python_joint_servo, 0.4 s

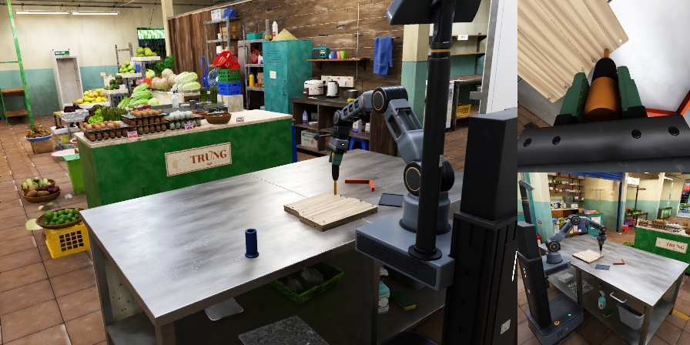R joints 15 39 76 13 63 94, 600 -107 945, 8 18 -98, 91 -42 0, 32. Torso joints 455. Base. Camera -700 1111 1415, 81 -51 -28, -54 -84 -4
arm.servo_j([0.263, 0.680, 1.333, 0.226, 1.104, 1.644])
arm.gripper.move(0.032)
torso.move(0.455)
base.move(0.000, 0.000, 0.000)

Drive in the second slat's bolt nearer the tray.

arm.servo_j([0.264, 0.671, 1.333, 0.228, 1.111, 1.647])
arm.gripper.move(0.000)
